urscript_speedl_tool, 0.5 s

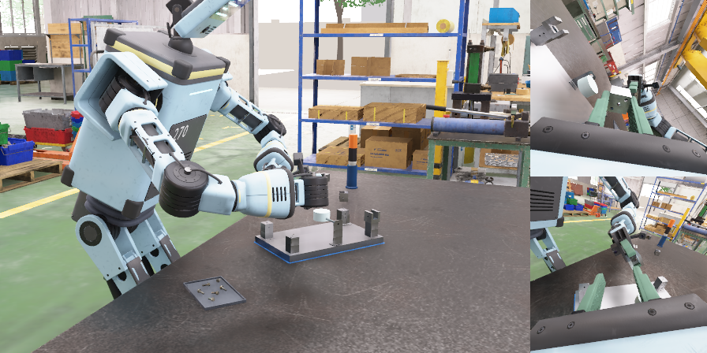R 82 395 1542, -15 24 96, 88 -42 24, 47. L 103 415 1650, 37 -8 -92, -58 -80 -16, 31. Base. Camera 558, 0 22 97, 100 0 0

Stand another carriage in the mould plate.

speedl(in_tool([0.002, 0.004, 0.052, -0.02, 0.04, -0.28]), a=5) # right
rq_move(146) # right
speedl(in_tool([-0.046, 0.045, 0.031, -0.42, -0.16, -0.13]), a=5) # left
rq_move(255) # left
set_base([0.000, 0.000, 0.000])
